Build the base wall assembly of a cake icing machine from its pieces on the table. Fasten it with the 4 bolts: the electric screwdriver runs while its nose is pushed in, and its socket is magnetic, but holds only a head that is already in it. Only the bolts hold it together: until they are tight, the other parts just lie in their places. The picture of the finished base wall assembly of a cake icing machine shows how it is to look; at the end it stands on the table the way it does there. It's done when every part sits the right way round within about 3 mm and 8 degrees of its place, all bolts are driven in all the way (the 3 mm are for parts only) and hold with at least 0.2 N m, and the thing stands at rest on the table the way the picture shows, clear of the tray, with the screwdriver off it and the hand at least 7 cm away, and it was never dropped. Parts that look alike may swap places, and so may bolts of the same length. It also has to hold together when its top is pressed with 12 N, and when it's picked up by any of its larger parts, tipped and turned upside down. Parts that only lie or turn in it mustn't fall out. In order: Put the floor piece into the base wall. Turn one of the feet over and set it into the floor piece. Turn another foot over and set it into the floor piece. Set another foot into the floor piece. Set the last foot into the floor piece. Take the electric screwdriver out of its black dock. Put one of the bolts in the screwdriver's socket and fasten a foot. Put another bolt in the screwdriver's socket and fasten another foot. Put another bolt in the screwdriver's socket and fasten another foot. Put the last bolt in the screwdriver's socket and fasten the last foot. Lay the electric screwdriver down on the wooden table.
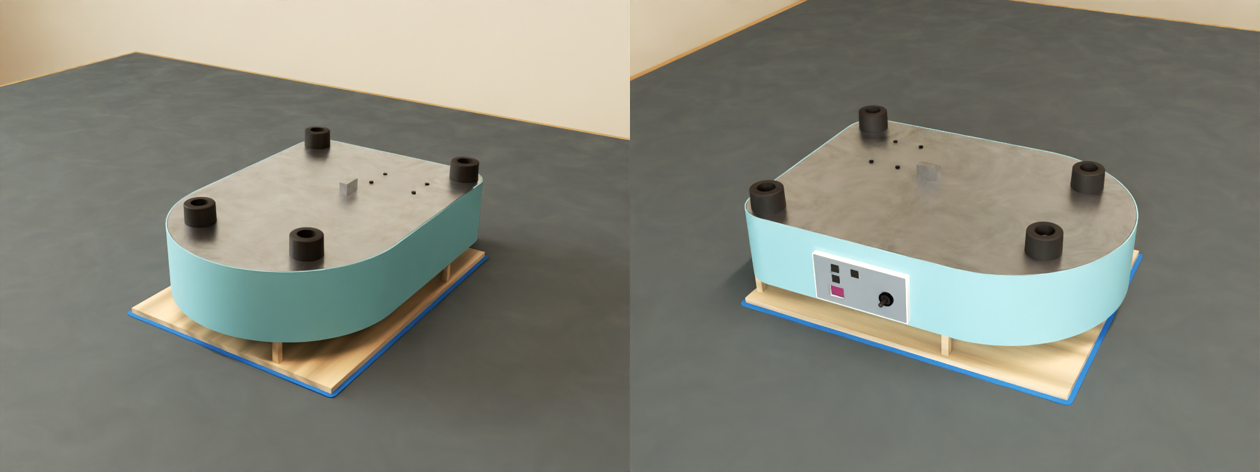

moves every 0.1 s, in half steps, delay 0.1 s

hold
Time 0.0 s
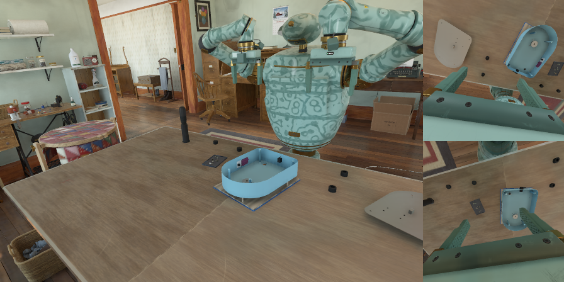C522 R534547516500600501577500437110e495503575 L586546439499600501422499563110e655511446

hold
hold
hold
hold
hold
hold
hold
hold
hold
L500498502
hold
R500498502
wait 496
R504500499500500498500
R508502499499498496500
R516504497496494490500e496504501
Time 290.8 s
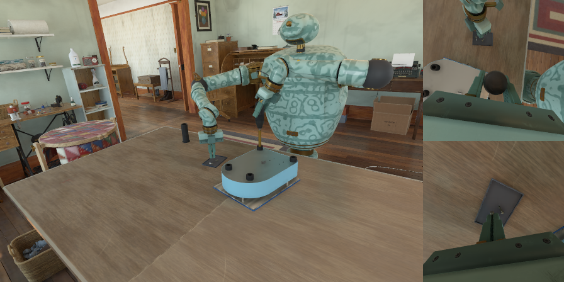C522 R491632520500600500599500510003e480556588 L544577502465588533568500573037e624536446

hold
hold
hold
hold
hold
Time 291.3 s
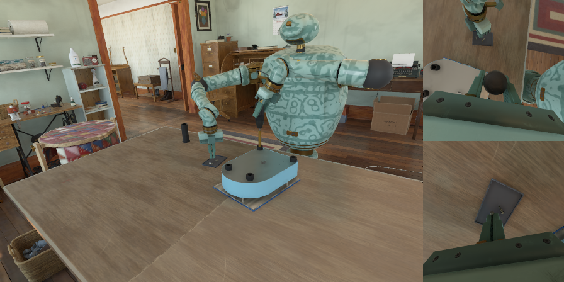C522 R491632520500600500599500510003e480556588 L544577502465588533568499573037e624536446

hold
hold
hold
hold
hold
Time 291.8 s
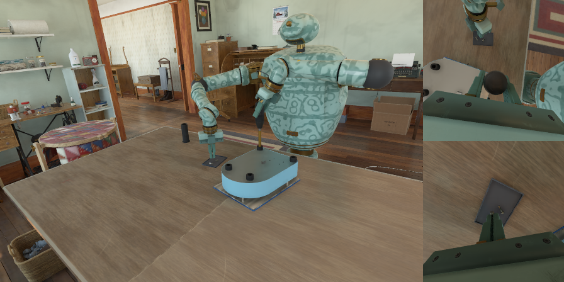C522 R491632520500600500599500510003e480556588 L544577502465588533567499574037e624536446

hold
hold
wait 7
R500492500
R500480500 L500506500
R502468498500506500500
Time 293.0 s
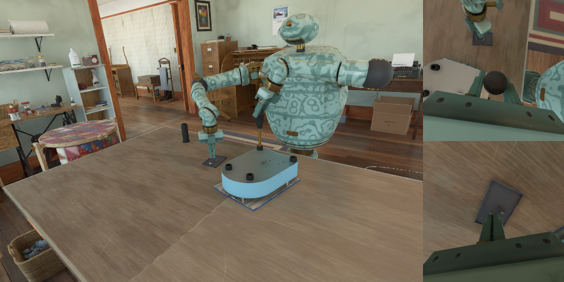C522 R491632520500600500599500510003e480556588 L544577502465588533568499573037e624536446

R505458495501514496500 L500506502
R509456490501522492500 L500506502
R512468488500530488500 L500508502
R516478485502534488500
R516480485502534488500
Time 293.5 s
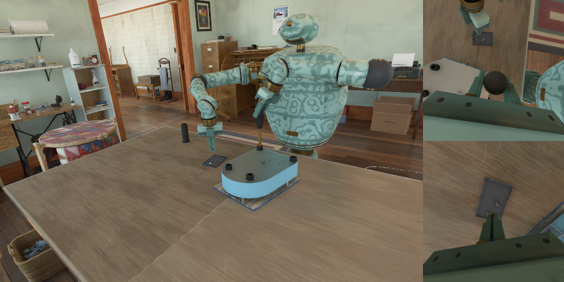C522 R493622518506600500599494491003e479551587 L544578502465588533568499573037e624536446

R515480483502534488500
R515480483500534488500
R515480481500536488500
R513480482500534486500 L500508502
R513478484502534486500
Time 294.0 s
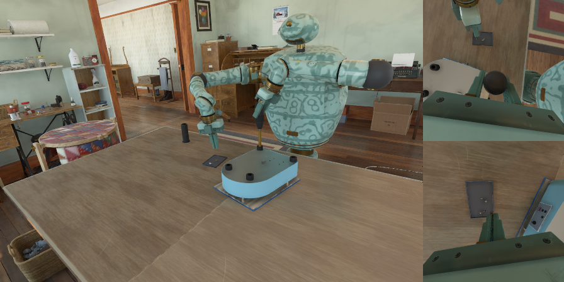C522 R497617513517598497590483460003e479549585 L544578502465588533568499573037e624536446

R513478484502536488500
R513478482502536488500
R513478482500534488500e499484496
R513478482500534488500
R513476482502534488500 L500508502
